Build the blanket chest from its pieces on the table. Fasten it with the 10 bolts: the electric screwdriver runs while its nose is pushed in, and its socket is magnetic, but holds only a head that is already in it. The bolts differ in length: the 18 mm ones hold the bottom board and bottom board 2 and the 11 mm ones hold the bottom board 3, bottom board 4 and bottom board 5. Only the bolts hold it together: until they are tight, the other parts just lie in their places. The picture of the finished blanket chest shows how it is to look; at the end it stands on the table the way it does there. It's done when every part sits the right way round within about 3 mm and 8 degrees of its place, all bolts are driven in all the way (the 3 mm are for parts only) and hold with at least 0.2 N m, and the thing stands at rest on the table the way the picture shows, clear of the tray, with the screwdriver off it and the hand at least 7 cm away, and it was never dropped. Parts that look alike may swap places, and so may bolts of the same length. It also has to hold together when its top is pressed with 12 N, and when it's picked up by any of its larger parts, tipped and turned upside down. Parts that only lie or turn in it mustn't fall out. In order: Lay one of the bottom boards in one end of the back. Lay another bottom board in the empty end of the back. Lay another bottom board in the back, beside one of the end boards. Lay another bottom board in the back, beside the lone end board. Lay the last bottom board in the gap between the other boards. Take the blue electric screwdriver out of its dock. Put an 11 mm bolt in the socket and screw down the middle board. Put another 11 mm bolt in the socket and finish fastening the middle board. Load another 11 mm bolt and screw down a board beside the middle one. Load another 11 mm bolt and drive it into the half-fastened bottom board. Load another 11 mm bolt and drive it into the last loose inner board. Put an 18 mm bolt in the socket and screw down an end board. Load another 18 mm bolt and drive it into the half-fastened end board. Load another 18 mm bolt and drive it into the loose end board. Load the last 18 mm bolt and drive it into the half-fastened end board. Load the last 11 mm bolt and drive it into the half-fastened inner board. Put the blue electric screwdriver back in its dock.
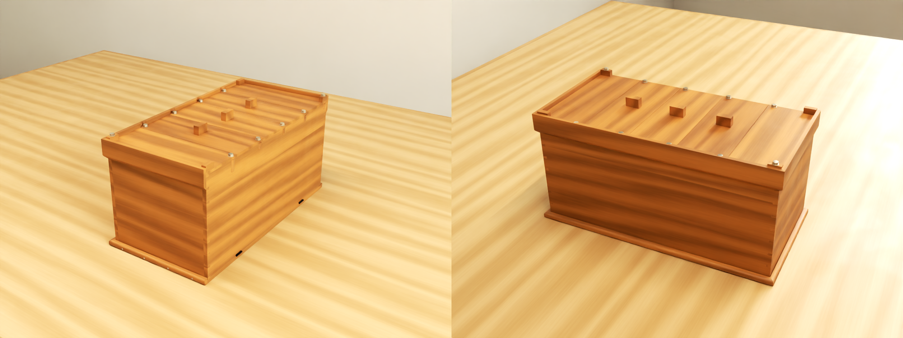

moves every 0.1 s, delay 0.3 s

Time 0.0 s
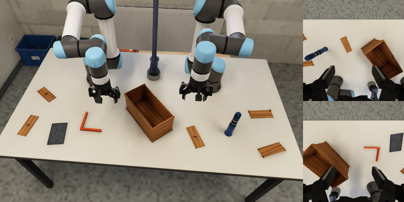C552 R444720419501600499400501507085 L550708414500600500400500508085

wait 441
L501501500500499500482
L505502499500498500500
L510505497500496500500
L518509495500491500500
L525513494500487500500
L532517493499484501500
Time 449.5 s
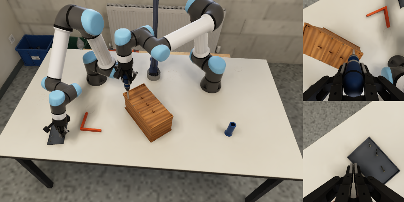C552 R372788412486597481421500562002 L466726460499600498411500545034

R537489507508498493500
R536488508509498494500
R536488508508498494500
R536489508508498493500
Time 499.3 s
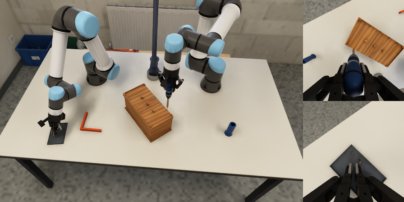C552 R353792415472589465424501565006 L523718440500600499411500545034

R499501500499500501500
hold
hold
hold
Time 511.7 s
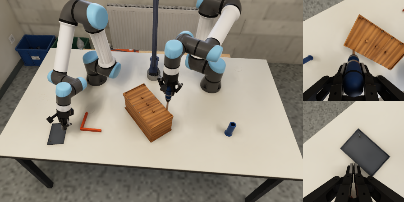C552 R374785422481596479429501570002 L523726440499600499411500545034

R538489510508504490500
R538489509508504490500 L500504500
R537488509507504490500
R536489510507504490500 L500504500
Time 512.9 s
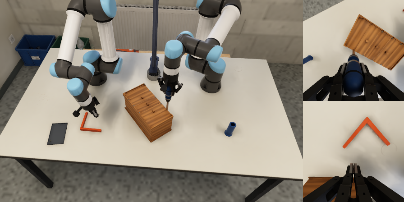C552 R423771436519597512443501582002 L523726440499600499411500545034

R536489508506505489500 L500504500
R536488509506504489500
R537487510506504489500
R537487510505504489500
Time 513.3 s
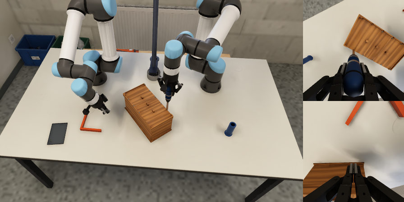C552 R439767441534592519449501586002 L523726440499600499411500545034

R536488509505504489500
R537489509505505488500 L499504500
R538491509505505488500
R537492508505504488500
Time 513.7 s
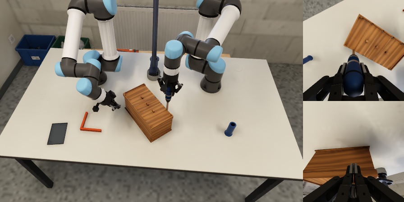C552 R455761446548584524454501589002 L523726440499600499411500545034

R536493507504504489500 L501504500
R533496506503504490500
R530499505503504490500
R525502504503503491500
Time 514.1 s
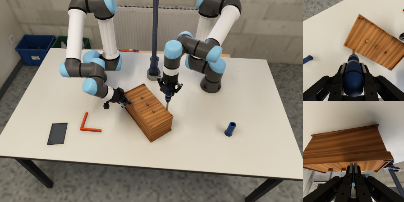C552 R471757450562573527460501591002 L523727440499600499411500545034

R520504503502502493500
R512507502501502496500
R504510501500501498500
R500509501
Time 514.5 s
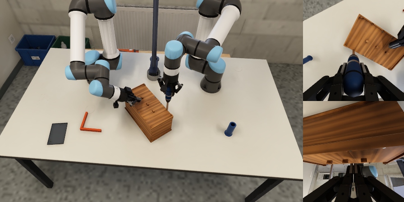C552 R483757453572564528464501593002 L523727440499600499411500545034

R499506500
R499505500
R500504500
R500502500 L500504500
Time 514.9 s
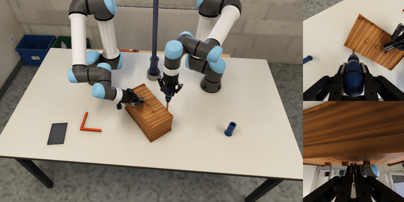C552 R485760453574562527465501594002 L523727440499600499411500545034

R500502499
hold
hold
hold
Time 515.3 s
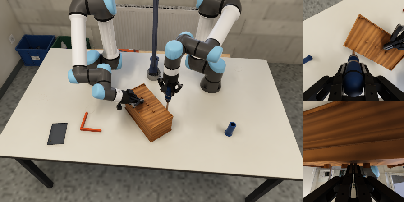C552 R485761453574561527465501594002 L523727440499600499411500545034

hold
R500502500
hold
hold
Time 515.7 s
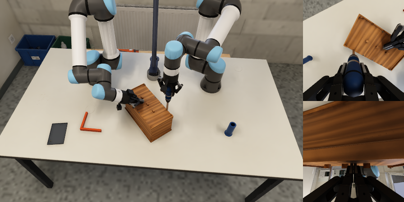C552 R485761453574561527465501594002 L523727440499600499411500545034

L500504500
L500505500
L500507500
hold
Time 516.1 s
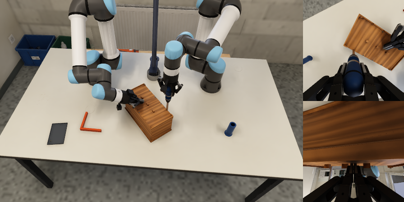C552 R485761453574561527465501594002 L523727440499600499411500545034

hold
hold
hold
hold
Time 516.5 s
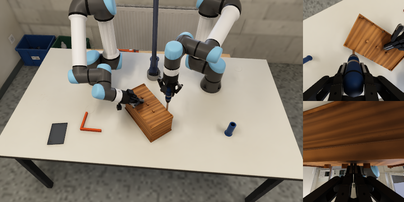C552 R485761453574561527465501594002 L523727440499600499411500545034

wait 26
L500503501
L500498501
L499487501
L497476500
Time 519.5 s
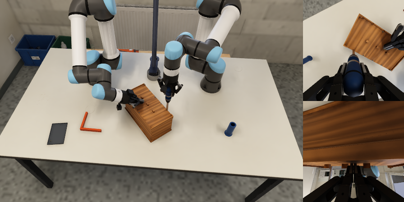C552 R485761453574561527465501594002 L523727440499600499411500545034

R500500500 L484470498500501500500
R500495500 L468476497500502500500
R498488498 L457483497500503500500
R494482495 L452485498500503500500
